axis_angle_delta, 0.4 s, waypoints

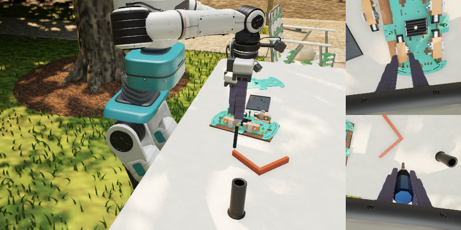R 399 -331 222, -1 0 -100, 0 -100 0, 28. L 353 30 48, 0 1 -100, -26 -97 -1, 26. Base. Camera 451 -1186 658, -25 85 -47, 96 27 -1

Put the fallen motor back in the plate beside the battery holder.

right position: 0.0 0.0 0.1; gripper: 1.8
left position: 0.1 0.0 0.2; gripper: 3.2
base: 0.0 0.0 0.0
